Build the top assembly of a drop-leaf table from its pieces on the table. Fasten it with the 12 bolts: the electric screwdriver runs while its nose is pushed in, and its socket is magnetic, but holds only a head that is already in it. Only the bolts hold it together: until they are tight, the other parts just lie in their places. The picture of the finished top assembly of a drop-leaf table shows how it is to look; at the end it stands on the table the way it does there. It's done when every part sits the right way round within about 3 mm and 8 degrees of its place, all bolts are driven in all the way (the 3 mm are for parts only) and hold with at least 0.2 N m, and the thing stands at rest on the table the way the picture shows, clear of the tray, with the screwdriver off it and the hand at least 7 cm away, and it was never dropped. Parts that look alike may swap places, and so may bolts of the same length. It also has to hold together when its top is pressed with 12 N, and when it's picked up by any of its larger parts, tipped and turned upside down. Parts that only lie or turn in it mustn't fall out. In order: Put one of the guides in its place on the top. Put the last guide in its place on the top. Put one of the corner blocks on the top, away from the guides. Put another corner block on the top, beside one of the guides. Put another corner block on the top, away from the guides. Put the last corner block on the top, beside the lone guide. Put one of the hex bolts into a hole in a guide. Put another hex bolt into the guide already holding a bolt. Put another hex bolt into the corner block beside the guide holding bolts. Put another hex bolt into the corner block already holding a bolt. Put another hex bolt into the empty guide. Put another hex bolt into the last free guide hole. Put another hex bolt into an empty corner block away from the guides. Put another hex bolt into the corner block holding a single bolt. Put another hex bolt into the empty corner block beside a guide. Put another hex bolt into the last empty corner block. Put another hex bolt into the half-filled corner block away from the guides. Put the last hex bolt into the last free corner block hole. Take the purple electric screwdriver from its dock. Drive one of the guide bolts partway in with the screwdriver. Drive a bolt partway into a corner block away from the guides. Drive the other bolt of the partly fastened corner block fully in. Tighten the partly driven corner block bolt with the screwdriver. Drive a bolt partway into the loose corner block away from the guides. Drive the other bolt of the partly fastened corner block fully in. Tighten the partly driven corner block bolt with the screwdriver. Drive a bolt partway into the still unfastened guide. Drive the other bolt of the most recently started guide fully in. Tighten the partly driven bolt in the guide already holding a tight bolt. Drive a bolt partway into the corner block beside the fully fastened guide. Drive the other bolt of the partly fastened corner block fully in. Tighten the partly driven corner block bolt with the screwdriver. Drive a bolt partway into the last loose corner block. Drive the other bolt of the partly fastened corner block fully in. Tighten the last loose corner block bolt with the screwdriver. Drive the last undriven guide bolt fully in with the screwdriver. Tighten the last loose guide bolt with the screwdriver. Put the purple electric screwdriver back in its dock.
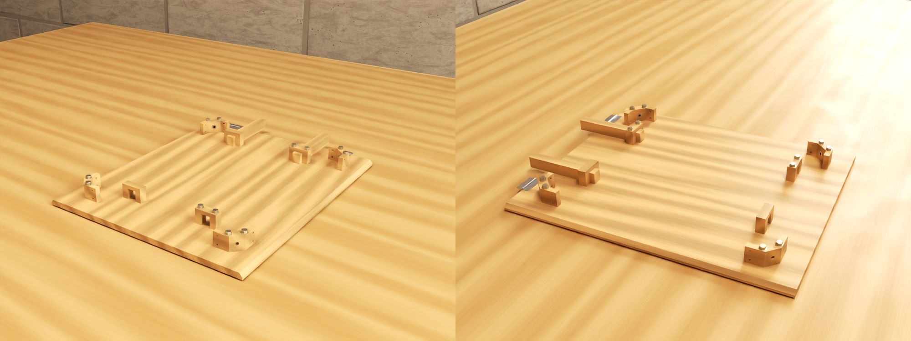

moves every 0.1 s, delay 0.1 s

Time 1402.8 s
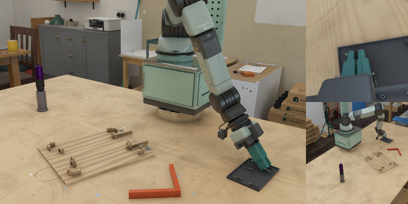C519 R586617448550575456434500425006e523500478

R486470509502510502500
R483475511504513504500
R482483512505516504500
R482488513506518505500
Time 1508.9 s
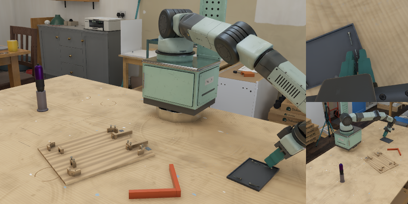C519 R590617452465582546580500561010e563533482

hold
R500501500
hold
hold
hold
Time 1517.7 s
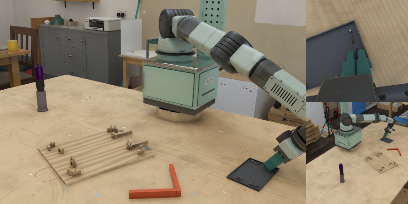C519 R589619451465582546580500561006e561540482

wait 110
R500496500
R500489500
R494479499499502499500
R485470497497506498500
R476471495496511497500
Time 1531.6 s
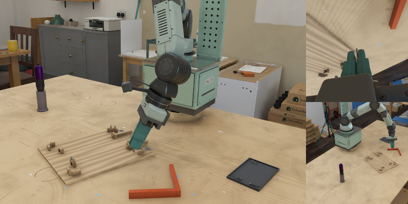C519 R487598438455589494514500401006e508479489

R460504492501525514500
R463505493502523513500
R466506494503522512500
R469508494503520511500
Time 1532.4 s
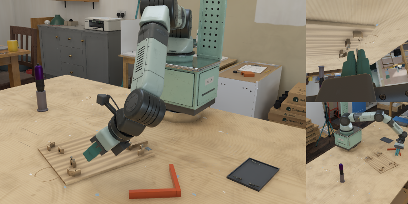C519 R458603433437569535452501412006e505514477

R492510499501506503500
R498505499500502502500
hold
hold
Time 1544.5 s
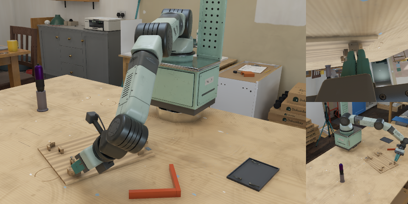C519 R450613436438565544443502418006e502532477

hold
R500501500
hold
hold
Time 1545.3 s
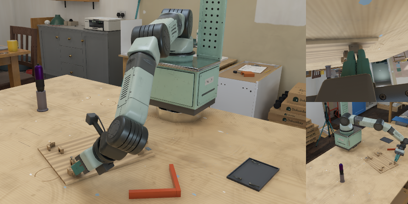C519 R450614436438565544443502418006e500533478

hold
hold
R500500500500500500514
R500500500500500500504
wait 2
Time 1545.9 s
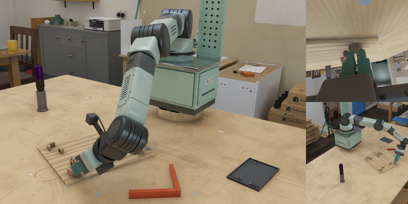C519 R450614436438565544444502417010e500533478

hold
hold
hold
hold
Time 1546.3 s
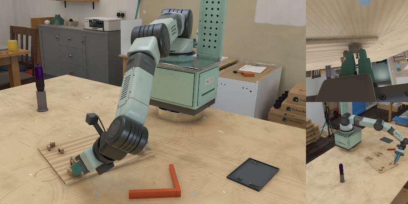C519 R450614436438565544444502417010e500533478

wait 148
R500499500
R500494500
R504489501
R518483503499500498500
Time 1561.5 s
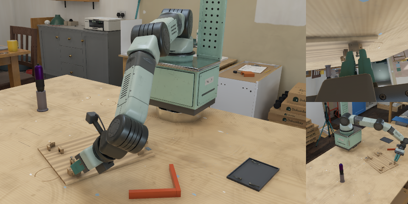C519 R450612436438565544444502417010e500532478

R535481506497500495500
R547483507494501491500
R551488509492502488500
R553493509491502487500
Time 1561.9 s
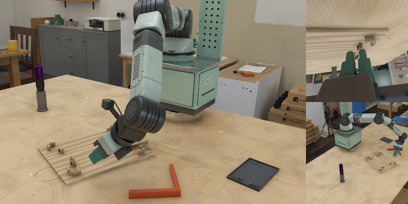C519 R465606438444572540443502418010e501515478

R554495509491502486500
R555496509490502486500
R555496509490502486500
R555497509490502486500
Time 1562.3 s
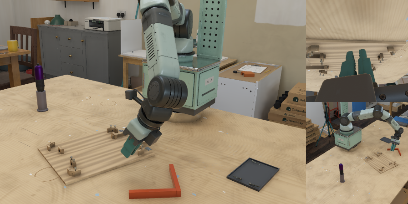C519 R487604442459586530442501419010e502498482

R554497509490502486500
R553496509490502486500
R552497509490502486500
R553497509490501486500
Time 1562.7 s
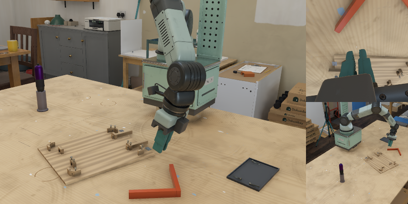C519 R509602445477596517440500420010e503487486

R554498509490501486500
R553499509490501486500
R554499510490502486500e515485506
R554500510490502486500e524484505
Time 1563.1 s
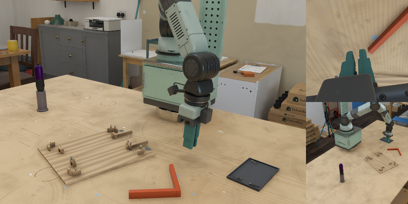C519 R531602449496600503439500421010e505480490

R553500510490501486500e531485504
R552501510490501487500
R551502510489501487500
R551504510489501487500
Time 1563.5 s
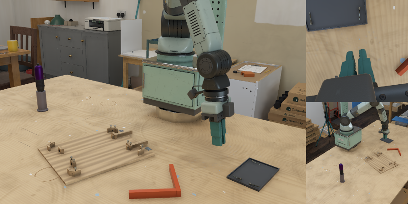C519 R553602453515598488437500422010e518474491

R552506510489501487500
R550510509490502487500
R546514509490502488500
R535517507491501490500
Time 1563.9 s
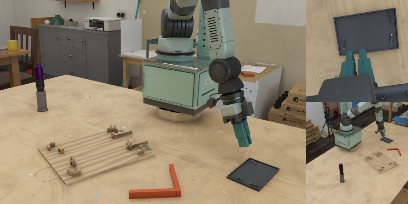C519 R574605457532591473436500423010e536474492

R523518505493500492500
R510514502496500495500
R504509501
R501504500
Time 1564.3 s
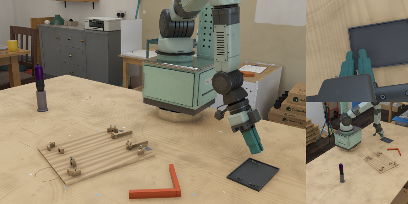C519 R582612458540585466435500424010e546481489

hold
hold
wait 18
R500501501498501498500
R499503502496501495500
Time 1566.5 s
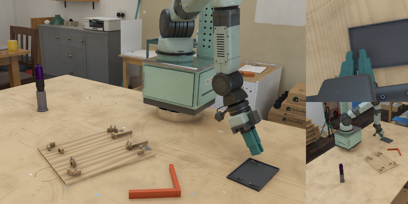C519 R583612458540585466435500424010e547482488

R498506502494502493500
R498509501492502491500e490523486
R498510501492502492500
R498509501e487519488
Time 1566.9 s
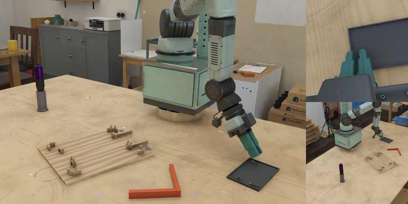C519 R582615459548577457433500426010e545487485

R500506500499501498500
hold
R501501500
hold
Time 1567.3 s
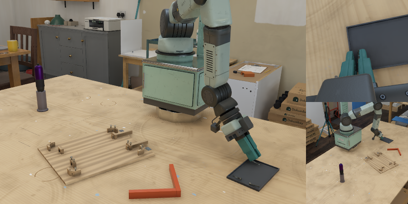C519 R582617459549574455432500426010e542493482

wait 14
R500501500
hold
R500501500
R500501500
hold
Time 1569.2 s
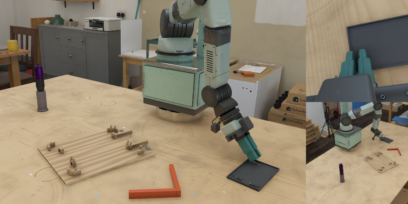C519 R582617459549574455432500426010e542493482

R500501500
R500501500
R499502499
hold
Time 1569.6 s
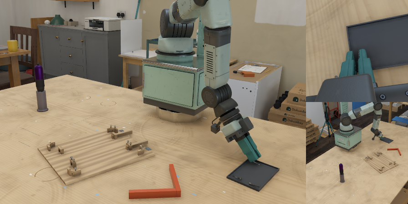C519 R582618459549574455432500426010e542494482

R498501498
R497501497
hold
hold
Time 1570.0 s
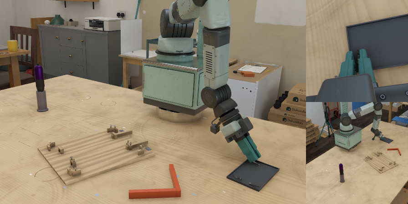C519 R582618459550574455433501426011e541494482

hold
hold
hold
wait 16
Re451512490
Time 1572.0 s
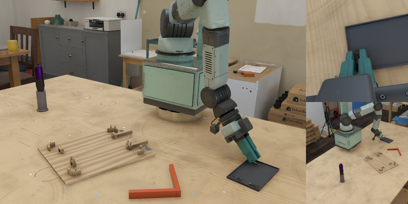C519 R582618458550574455433501426011e541494482

hold
hold
R499501499
hold
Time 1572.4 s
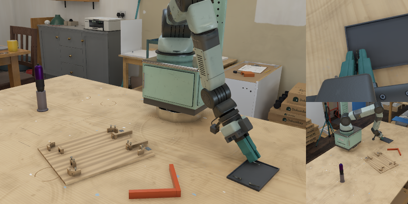C519 R581618458550574455432500426010e528497479

hold
hold
R499501498
R498501498
R498501497
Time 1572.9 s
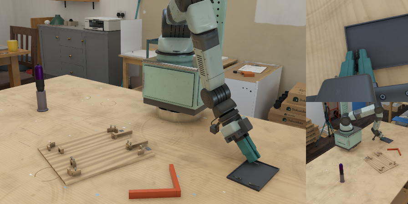C519 R581618458550574455433500426011e528497479

hold
hold
hold
hold
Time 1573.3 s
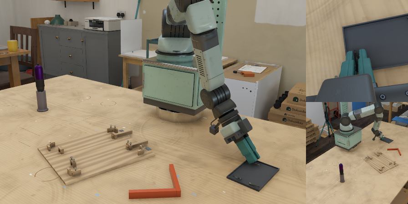C519 R581618457549574455432500426010e528497479

R499501500
hold
R500501500
R501501500
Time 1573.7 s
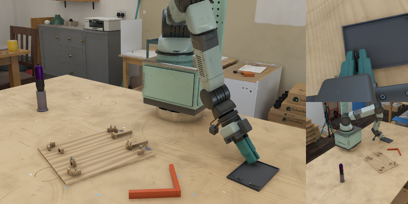C519 R581619458549574455432500426010e527497479

R500502500
hold
hold
hold
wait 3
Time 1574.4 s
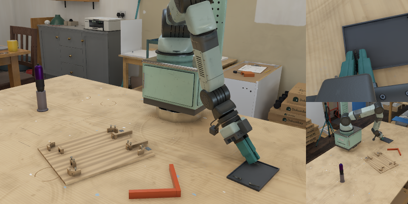C519 R581619458550574455432500426010e527497479

Re497503499
hold
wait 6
R500501500500500500490
hold
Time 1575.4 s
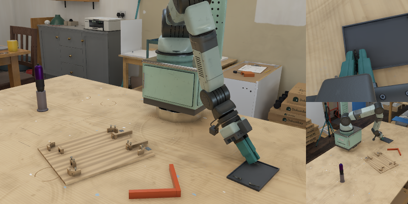C519 R581619457550574455432500426010e526498479

hold
hold
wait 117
R500499500
R500494501
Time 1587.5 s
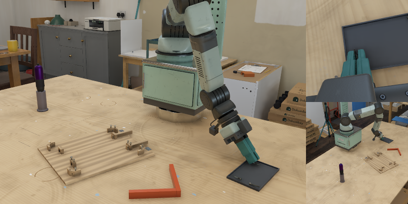C519 R581619457550574454432500426006e526498479

R499485500500499501500
R491475499501497502500
R483470498502494503500
R474472496504491505500
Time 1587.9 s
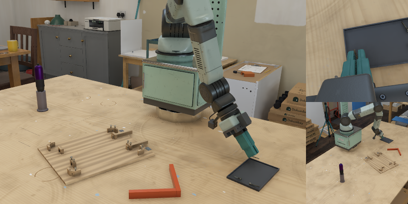C519 R578612457549575456434499425006e525492481

R469479496505488507500
R467485495505485508500
R466488495505484509500
R464491494505484510500
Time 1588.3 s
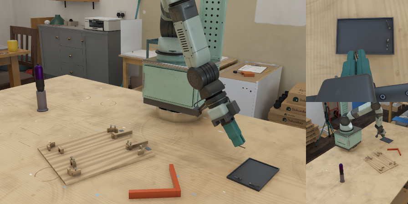C519 R566603456548583470449499414006e511480488

R463492495504484511500
R463494495503484511500
R464494495503484512500
R465496496503485511500
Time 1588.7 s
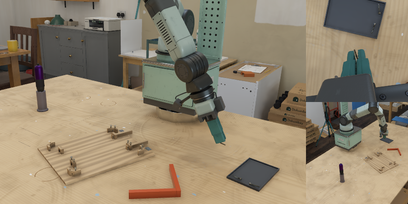C519 R551600454540591485470497405006e492481494

R465496496502484511500
R465497497501484511500
R464497496500484512500
R465498497499484512500
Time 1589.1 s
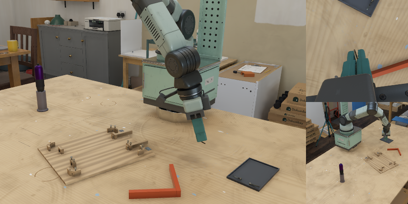C519 R536598452527596495493497400006e483483497

R465498497499484512500
R465499497498484512500
R465499497498485512500
R466499497497485511500
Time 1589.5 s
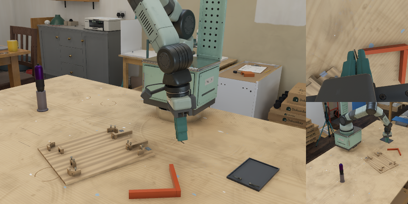C519 R521598451511599497517495402006e482481499

R465499497496484511500
R464499498495484511500e497493507
R465499498495484511500
R464500498494485510500
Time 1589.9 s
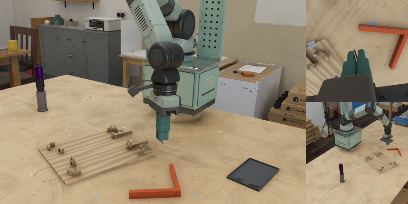C519 R507597450497600493539494408006e481478501

R464501498494484510500
R464501499493484510500
R465500498493484509500
R464500498492485508500
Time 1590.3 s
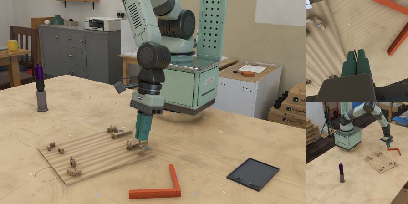C519 R492598450485597482560494420006e481475504

R463501498491485508500
R464502499491484508500e483501513
R463503499490484507500
R464503499490484506500
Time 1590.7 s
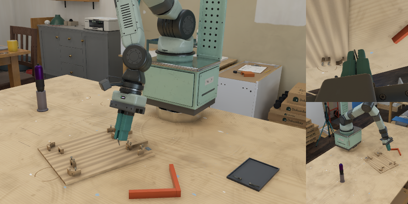C519 R477598449481592467577493436006e478474508

R463503499489484506500
R463504499489484506500
R462506499489484505500
R464508499489485504500
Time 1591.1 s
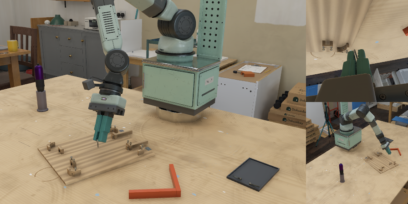C519 R462600449483585449590492456006e461481520

R467509499489486503500
R472512500490487502500
R477513500491489502500
R486512500494493501500
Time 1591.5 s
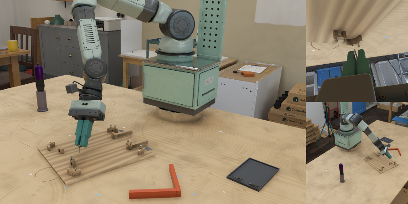C519 R450604449491576436597491476006e445494536

R493508500
R499504499499499500500
R499501500
R500500500
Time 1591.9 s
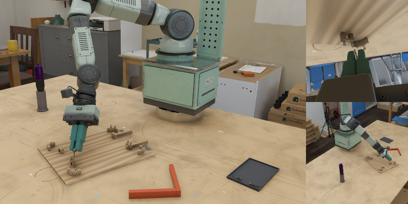C519 R447607449493573432598491480006e440503542

hold
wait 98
R500500498
R499500493
R499500486
